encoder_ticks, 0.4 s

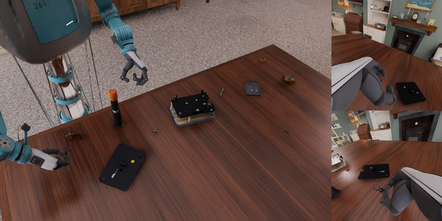R joints 15 22 8 51 73 -62 -20, 435 -304 855, -13 73 -67, 97 -3 -23, 0, tips 18 39 106, 19 51 108, 6 45 63. L joints 11 13 -30 102 11 -51 76, 484 37 1009, 20 -74 -64, -92 -37 14, 17, tips 17 -25 106, 17 -69 108, 6 -43 74. Torso joints 484. Base. Camera 1089 -525 1698, -42 55 -72, 79 61 0
2224,2296,2136,2628,2874,1343,1821,0,18,39,106,19,51,108,6,45,63,2178,2192,1711,3210,2176,1471,2917,17,17,-25,106,17,-69,108,6,-43,74,484,0,0,2048

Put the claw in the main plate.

2234,2244,2141,2639,2880,1326,1989,0,19,46,102,20,46,104,6,45,63,2255,2238,1681,3026,2521,1614,2805,16,17,-24,106,17,-69,108,6,-43,74,484,0,0,2048
